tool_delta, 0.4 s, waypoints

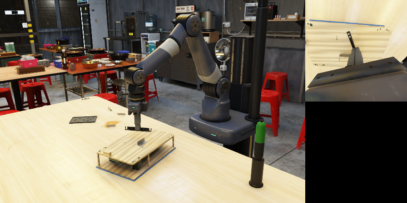R -76 453 1122, 0 100 1, 22 0 98, 0. Base. Camera 1332, -1 29 96, 100 3 0

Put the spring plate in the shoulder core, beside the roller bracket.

R494452506501500538503
